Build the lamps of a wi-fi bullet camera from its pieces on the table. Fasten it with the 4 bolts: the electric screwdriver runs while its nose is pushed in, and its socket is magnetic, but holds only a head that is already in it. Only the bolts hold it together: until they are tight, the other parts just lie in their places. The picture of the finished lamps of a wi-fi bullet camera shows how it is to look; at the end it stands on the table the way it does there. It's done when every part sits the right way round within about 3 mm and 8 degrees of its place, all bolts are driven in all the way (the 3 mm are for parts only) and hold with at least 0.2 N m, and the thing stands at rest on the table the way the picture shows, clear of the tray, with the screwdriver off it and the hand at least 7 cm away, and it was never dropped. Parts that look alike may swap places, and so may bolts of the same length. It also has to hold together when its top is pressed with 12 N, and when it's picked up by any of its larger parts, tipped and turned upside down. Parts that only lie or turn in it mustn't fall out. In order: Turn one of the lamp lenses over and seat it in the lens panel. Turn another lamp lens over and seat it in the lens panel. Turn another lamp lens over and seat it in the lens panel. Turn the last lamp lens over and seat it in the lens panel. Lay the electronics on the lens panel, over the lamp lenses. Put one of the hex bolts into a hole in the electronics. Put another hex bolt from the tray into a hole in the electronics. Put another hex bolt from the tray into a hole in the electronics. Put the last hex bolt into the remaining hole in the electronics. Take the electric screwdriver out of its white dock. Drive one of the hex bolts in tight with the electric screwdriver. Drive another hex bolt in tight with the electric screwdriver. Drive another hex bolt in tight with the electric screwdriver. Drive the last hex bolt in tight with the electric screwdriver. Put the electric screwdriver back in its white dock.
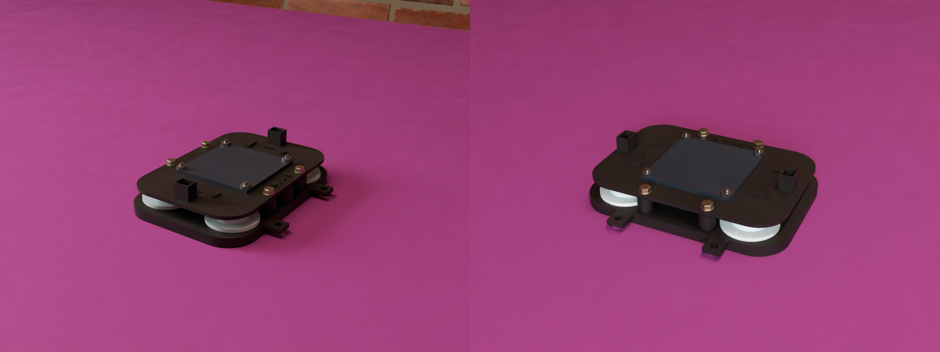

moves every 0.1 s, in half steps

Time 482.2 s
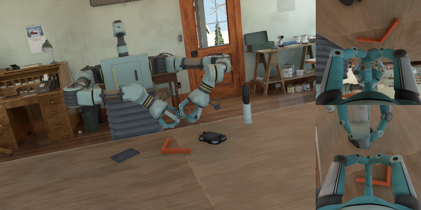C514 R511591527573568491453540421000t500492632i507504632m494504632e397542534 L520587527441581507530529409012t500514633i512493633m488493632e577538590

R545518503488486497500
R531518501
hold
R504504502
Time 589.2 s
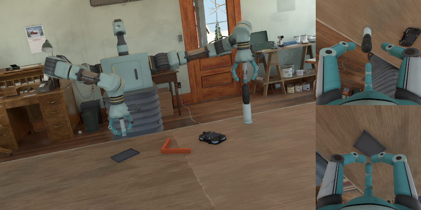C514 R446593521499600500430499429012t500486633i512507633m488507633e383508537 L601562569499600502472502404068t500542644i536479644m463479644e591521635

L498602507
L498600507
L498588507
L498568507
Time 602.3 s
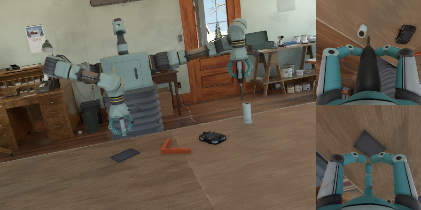C514 R446593521499600500430499429012t500486633i512507633m488507633e383507537 L593557566499600503472502404030t500524632i521489632m482489632e591519632

L384536439497500500500
L377540436e489496437
L374542436
L373540435
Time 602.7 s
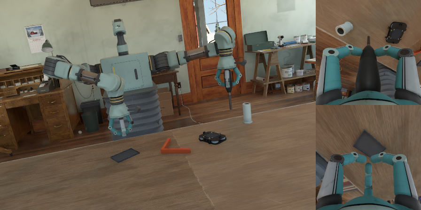C514 R446593521499600500430499429012t500486633i512507633m488507633e383508537 L574565556499600502472502404030t500524632i521489632m482489632e590519624

L375538435497500500500m510507493
L381536438
L393534444
L411526455
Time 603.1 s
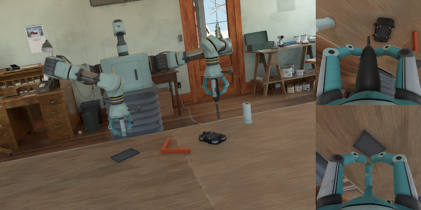C514 R446593521499600500430499429012t500486633i512507633m488507633e383508537 L557571546500600502472502404030t500524632i521489632m481490632e586519610

L434520468
L460518481
L478522492
L489530496
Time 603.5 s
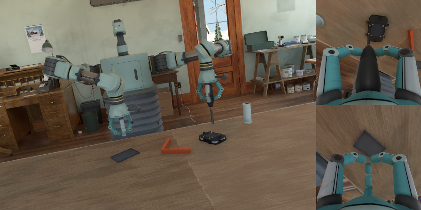C514 R446593521499600500430499429012t500486633i512507633m488507633e383508537 L550575542500600501472501404030t500524632i521489632m481490632e584521604

L494536499
L497528500
hold
L498502501497498500500
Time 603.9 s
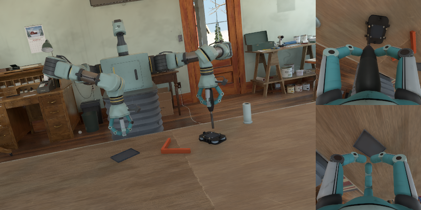C514 R446593521499600500430499429012t500486633i512507633m488507633e383508537 L550580542499600501472501404030t500524632i521489632m481490632e584523603

hold
hold
L497494502500500500500
hold
hold
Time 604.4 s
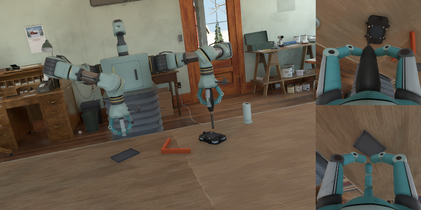C514 R446593521499600500430499429012t500486633i512507633m488507633e383508537 L550580542499600501472500404030t500524632i521489632m481490632e584523604

Li488509491
hold
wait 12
Lm509507493
hold
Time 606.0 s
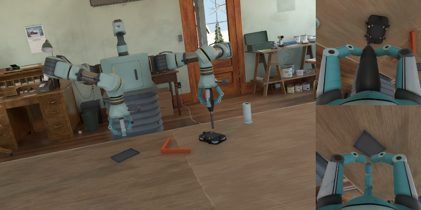C514 R446593521499600500430499429012t500486633i512507633m488507633e383508537 L550580542499600501472501404030t500524632i521489632m481490632e584523604

hold
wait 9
Li488510491m509506494
hold
hold
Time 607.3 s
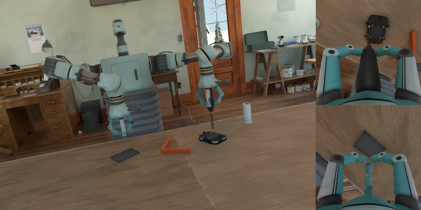C514 R446593521499600500430499429012t500486633i512507633m488507633e383508537 L550580542499600501472501404030t500524632i521489632m481490632e584523604

hold
hold
hold
Li487509491
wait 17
Lt500491495
hold
hold
hold
hold
hold
hold
hold
hold
hold
hold
hold
hold
hold
hold
Lm508506494
hold
hold
Li487510490
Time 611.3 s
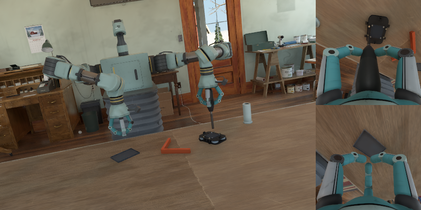C514 R446593521499600500430499429012t500486633i512507633m488507633e383508537 L550580542499600501472501404030t500524632i521489632m481490632e584523604

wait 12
L500502503
L502512503
L505516503
L502516503
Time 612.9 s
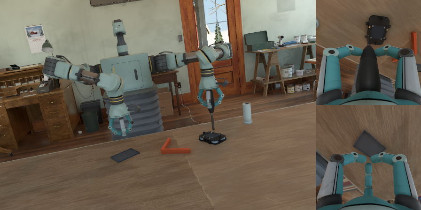C514 R446593521499600500430499429012t500486633i512507633m488507633e383508537 L551582542499600501472501404030t500524632i521489632m481490632e584524604

L502512503
L498512504
L497510502
L495510504
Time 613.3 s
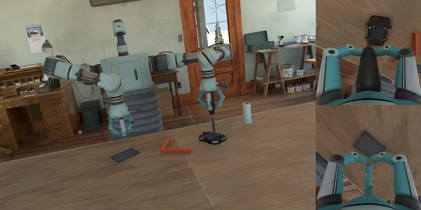C514 R446593521499600500430499429012t500486633i512507633m488507633e383508537 L551584542499600501472501404030t500524632i521489632m481490632e585525604

L497516502m508506495
L497522502
L497528502
L497532502
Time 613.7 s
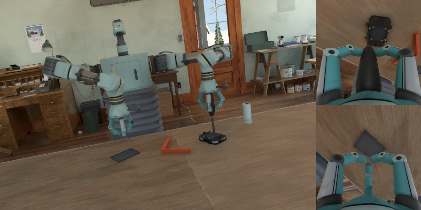C514 R446593522499600499430499429012t500486633i512507633m488507633e383508537 L550585542500600500473500404029t500524631i521489632m481490632e585526604

L498534504t500492496i487506493m512506493
hold
Li487507493m511506493
hold
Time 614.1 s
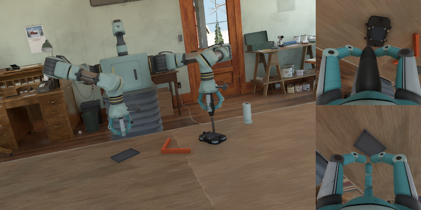C514 R446593522500600499430499429012t500486633i512507633m488507633e383508537 L550586542500600499473499404029t500523631i520488631m481490631e584527604

hold
hold
hold
hold
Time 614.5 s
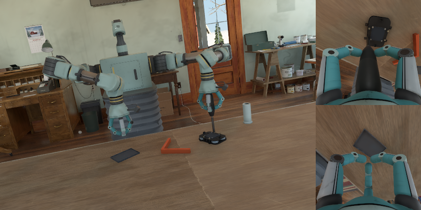C514 R446593522500600499430499429012t500486633i512507633m488507633e383508537 L550586542500600499473500404029t500523631i520488631m481490631e584527604

hold
hold
hold
hold
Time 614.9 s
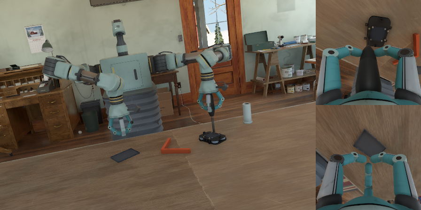C514 R446593522500600499430499429012t500486633i512507633m488507633e383508537 L550586542500600500473500404029t500523631i520488631m481490631e584527604

hold
hold
hold
hold
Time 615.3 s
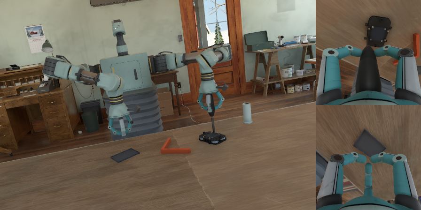C514 R446593522500600499430499429012t500486633i512507633m488507633e383508537 L550586542500600500473500404029t500523631i520488631m481490631e584527604

hold
hold
hold
hold
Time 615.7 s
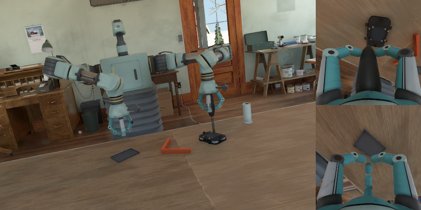C514 R446593521499600499430499429012t500486633i512507633m488507633e383508537 L550586542500600500473500404029t500523631i520488631m481490631e584527604

hold
hold
hold
hold
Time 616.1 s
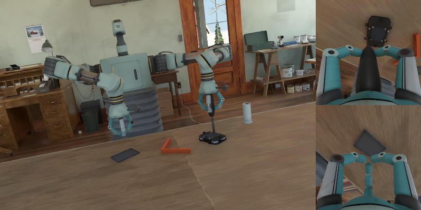C514 R446593521499600499430499429012t500486633i512507633m488507633e383508537 L550586542500600500473500404030t500523631i519485631m480493631e584527604

hold
hold
hold
hold
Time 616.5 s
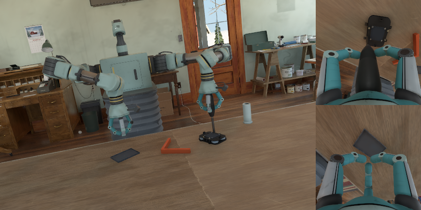C514 R446593522500600499430499429012t500486633i512507633m488507633e383508537 L550586542499600500473499404029t500523631i517483631m481495631e584527604

hold
hold
hold
hold
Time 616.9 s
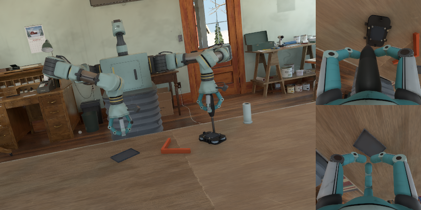C514 R446593521500600499430499429012t500486633i512507633m488507633e383508537 L550586542499600500472499404029t500523631i517483631m481495631e584527604

hold
hold
hold
hold
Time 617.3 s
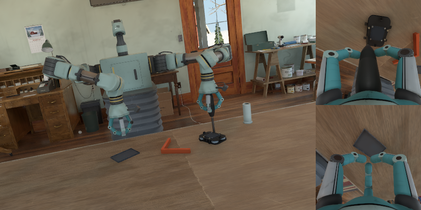C514 R446593521500600499430499429012t500486633i512507633m488507633e383508537 L550586542499600500472499404029t500523631i517483631m481495631e584527604

hold
hold
L504528505t500494497i492508495m508502495
Lt500498499i497504499m503500499
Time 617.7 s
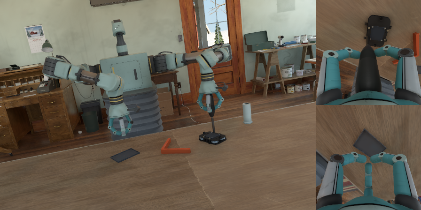C514 R446593521500600499430499429012t500486633i512507633m488507633e383508537 L550586542499600500472499404029t500523631i517482631m481495631e584527604

Lt500501500i501500500m499500500
Lt500502500i502499500m498499500
Lt500503500i503499500m498498500
Lt500503500i503499500m498498500
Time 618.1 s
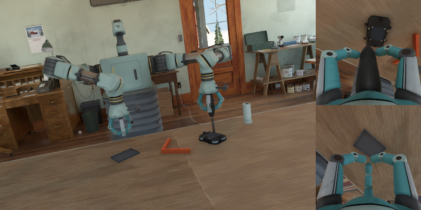C514 R446593521500600499430499429012t500486633i512507633m488507633e383508537 L550586542499600499472499404034t500526632i519481631m478494631e584527604

hold
Lt500501500i501500500
Li501502500m498497500
L504528502503500498500i502504501m498495501
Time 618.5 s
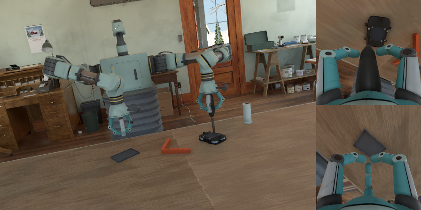C514 R446593521500600499430499429012t500486633i512507633m488507633e383508537 L550586542499600499472499404038t500528632i521482632m476492631e584527604

L507528499t500500501i503504501m499495501
L506528498505500496500m500496501
Lt500495501i498504501m504500501
Lt500494500i497504500
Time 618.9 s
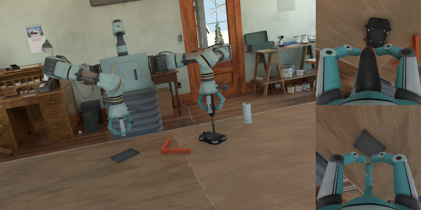C514 R446593521500600499430499429012t500486633i512507633m488507633e383508537 L551586541501600500472500404036t500525633i522486633m477488633e584527603

Li496504500m504502500
Lt500497500i500501500m501500500
Lt500499498i495503497m505502497
Lt500495496i490506494m510505494
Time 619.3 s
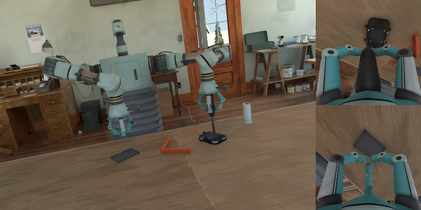C514 R446593522500600499430499429012t500486633i512507633m488507633e383508537 L551586541501600500472500404032t500523632i521487633m479488633e584527603

L503526508t500492495i486509491m514508491
L503518508t500492495
L502510506
L500502503503502498500
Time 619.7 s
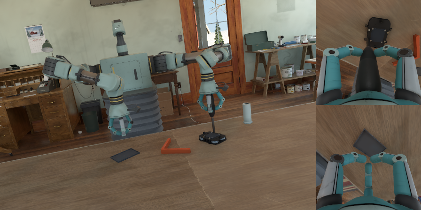C514 R446593521499600500430499429012t500486633i512507633m488507633e383508537 L551586541501600500473501404030t500523632i520489632m480489632e584526603

L496496501505502493500
L487492493512500486500
L476494486517500476500
L466498479524500469500
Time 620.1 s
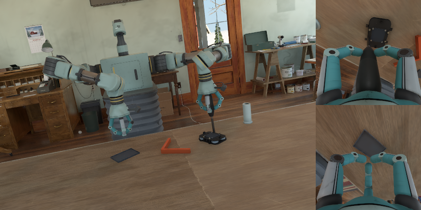C514 R446593521499600500430499429012t500486633i512507633m488507633e383508537 L549585540508600506472508404030t500523632i520489633m479490632e582525598

L459502474527500463500
L457508470530500461500
L458512469530500461500
L461514472529500462500
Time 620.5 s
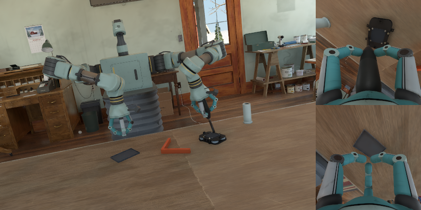C514 R446593521499600500430499429012t500486633i512507633m488507633e383508537 L543587535527594521476528407030t500523632i520489633m479490632e570520582

L463512476527500463500
L471506482519500472500
L480498488512500483500
L492482496502500496500
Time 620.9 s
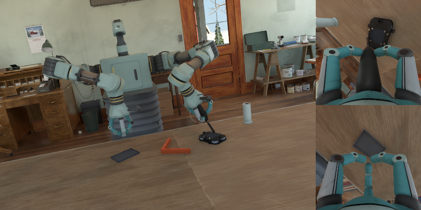C514 R446593521499600500430499429012t500486633i512507633m488507633e383508537 L540588532539587530481540410030t500523632i520489633m479490632e558518570

L497468502495500507500
L497460505487500515500
L492460503482500522500
L490464503475500530500
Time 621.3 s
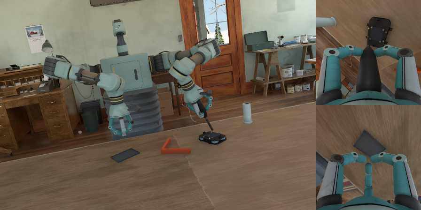C514 R446593521499600499430499429012t500486633i512507633m488507633e383508537 L539583532533591525478533408030t500523632i520489633m480490632e561516573

L487470503471500535500
L488476504468500540500
L488482504468500540500
L490486503471500538500
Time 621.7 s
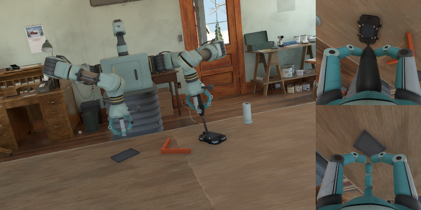C514 R446593521499600500430499429012t500486633i512507633m488507633e383508537 L537581532513599510473513405030t500523632i520489633m480490632e570519582

L490490503476500531500
L491492502483500521500
hold
L497494502497500505500i487506491
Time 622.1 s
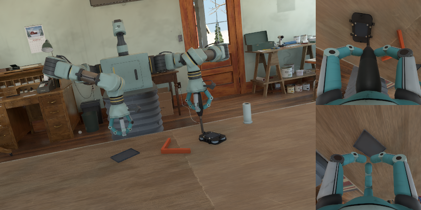C514 R446593521499600500430499429012t500486633i512507633m488507633e383508537 L536580532502600501472501404030t500523632i520489633m480490632e576523588

hold
hold
hold
hold
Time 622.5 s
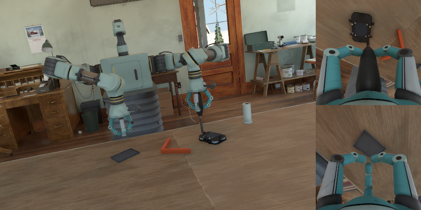C514 R446593521499600500430499429012t500486633i512507633m488507633e383508537 L536580532501600501472501404030t500523632i520489633m480490632e576524589

hold
hold
hold
hold
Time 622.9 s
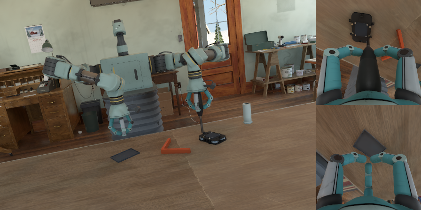C514 R446593521499600500430499429012t500486633i512507633m488507633e383508537 L536580532501600501472501404030t500523632i520489633m480490632e576524589

hold
hold
hold
hold
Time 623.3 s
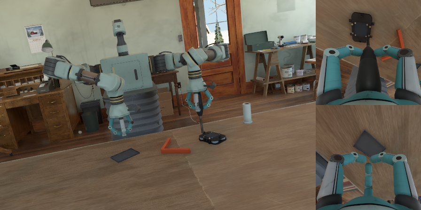C514 R446593521499600500430499429012t500486633i512507633m488507633e383508537 L536580532501600501472501404030t500523632i520489633m480490632e576524589

hold
hold
hold
hold
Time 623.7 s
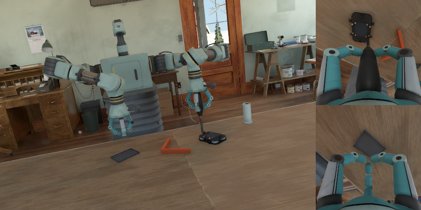C514 R446593521499600500430499429012t500486633i512507633m488507633e383508537 L536580532501600501472501404030t500523632i520489633m480490632e576524589

hold
hold
hold
hold
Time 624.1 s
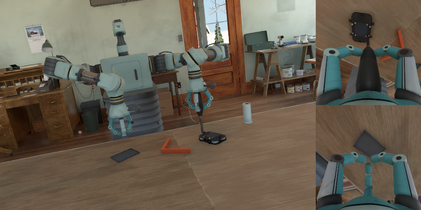C514 R446593521499600500430499429012t500486633i512507633m488507633e383508537 L536580532501600501472501404030t500523632i520489633m480490632e576524589

hold
hold
hold
hold
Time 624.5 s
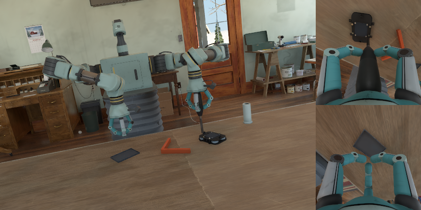C514 R446593521499600500430499429012t500486633i512507633m488507633e383508537 L536580532501600501472501404030t500523632i520489633m480490632e576524589

hold
hold
hold
hold
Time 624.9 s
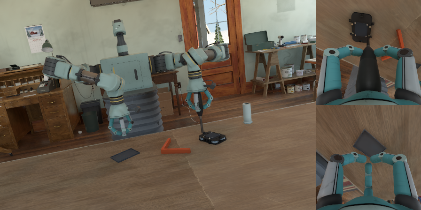C514 R446593521499600500430499429012t500486633i512507633m488507633e383508537 L536580532501600501472501404030t500523632i520489633m480490632e576524589

hold
hold
hold
hold
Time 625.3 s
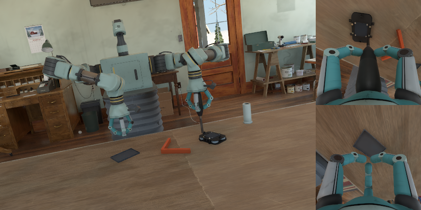C514 R446593521499600500430499429012t500486633i512507633m488507633e383508537 L536580532501600501472501404030t500523632i520489633m480490632e576524589

hold
hold
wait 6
Li488507491
hold
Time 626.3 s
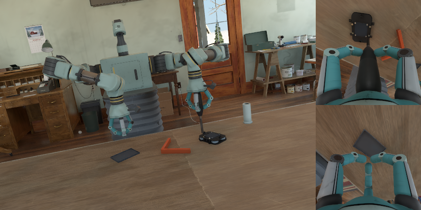C514 R446593521499600500430499429012t500486633i512507633m488507633e383508537 L536580532501600501472501404030t500523632i520489633m480490632e576524589

hold
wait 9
Li487506491
hold
hold
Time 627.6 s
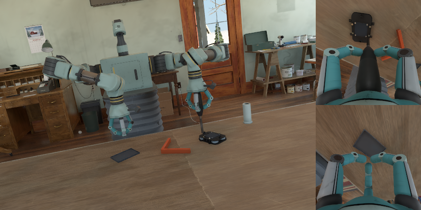C514 R446593521499600500430499429012t500486633i512507633m488507633e383508537 L536580532501600501472501404030t500523632i520489633m480490632e576524589

hold
hold
hold
hold
hold
hold
hold
hold
Lm513507491
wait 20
Li488507492
hold
hold
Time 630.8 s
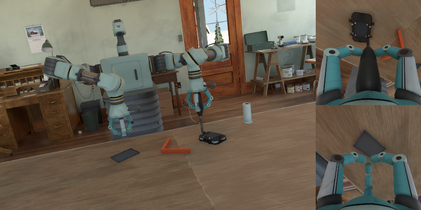C514 R446593521499600500430499429012t500486633i512507633m488507633e383508537 L536580532501600501472501404030t500523632i520489633m480490632e576524589

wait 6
Lt500492496
L498496501
L499502498
L499510493
L501514492
L501514492
